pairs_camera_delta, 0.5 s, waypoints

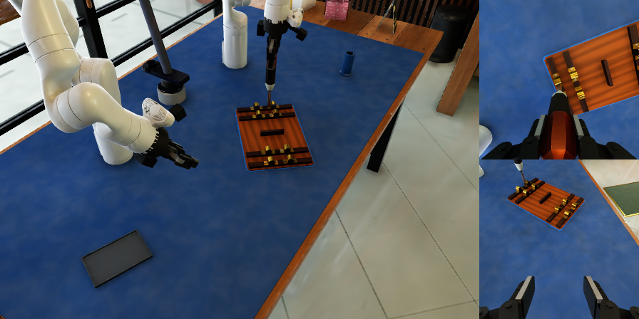R -135 -11 954, 47 26 85, 67 52 -53, 60. L 104 -321 1273, -3 70 71, -23 68 -69, 30. Camera 1617, 0 -72 -70

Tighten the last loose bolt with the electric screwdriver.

R: position x=+0 y=+0 z=+0 | L: position x=+0 y=+5 z=+4 rotation rx=+0.2 ry=+0.2 rz=-0.2 grip=-30
